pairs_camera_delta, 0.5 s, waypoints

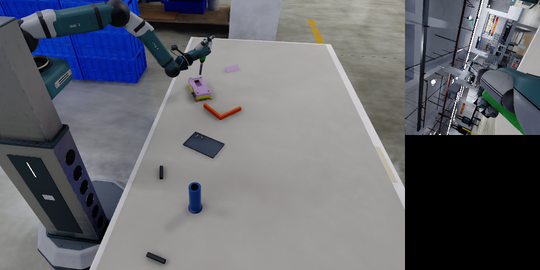R 23 -478 1330, 29 -90 32, 95 22 -23, 0, tips 67 94 80, 22 39 73, 5 36 71. Base. Camera 1551, 0 -75 -66

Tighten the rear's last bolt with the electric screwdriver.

position x=-19 y=-57 z=+42 rotation rx=-19.3 ry=+5.0 rz=-3.2 thumb thumb_x=-2 thumb_y=+1 thumb_z=+0 index index_x=+1 index_y=+1 index_z=-7 middle middle_x=+1 middle_y=+3 middle_z=-8 | base forward=+0 left=+0 turn_left=+0.0
